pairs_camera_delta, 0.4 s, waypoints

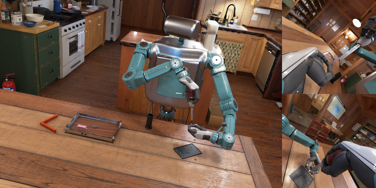R 282 37 1352, 4 94 35, 64 24 -73, 26, tips 16 25 124, 24 66 125, 6 65 124. L 285 182 1416, -54 -44 72, 84 -18 52, 0, tips 18 -39 106, 19 -51 108, 7 -45 63. Base. Camera 911, 12 -89 -44

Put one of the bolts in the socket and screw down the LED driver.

R: position x=+0 y=-1 z=+0 grip=-15 thumb thumb_x=+3 thumb_y=+31 thumb_z=-11 index index_x=-3 index_y=-13 index_z=-4 middle middle_x=+0 middle_y=-13 middle_z=-6 | L: position x=-4 y=-11 z=-3 rotation rx=+11.4 ry=-4.1 rz=+1.8 thumb thumb_x=+1 thumb_y=-5 thumb_z=-3 index index_x=+1 index_y=+4 index_z=-3 middle middle_x=+0 middle_y=+0 middle_z=+0 | base forward=+0 left=+0 turn_left=+0.0
